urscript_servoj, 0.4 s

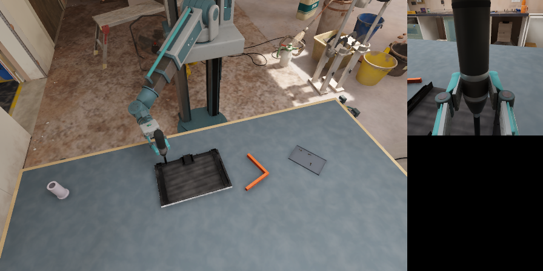R joints 45 69 64 64 97 -62 68, 657 -324 198, 96 29 -7, 29 -96 1, 34. Torso joints 690. Base. Camera 1177 -277 909, -59 14 -79, 27 96 -3
servoj([0.7861, 1.2101, 0.064, 0.064, 1.6870, -1.0873, 1.1856])
rq_move(165)
set_torso([0.690])
set_base([0.000, 0.000, 0.0000])

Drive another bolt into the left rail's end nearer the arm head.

servoj([0.8371, 1.1589, 0.077, 0.077, 1.7567, -1.1401, 1.1194])
rq_move(255)
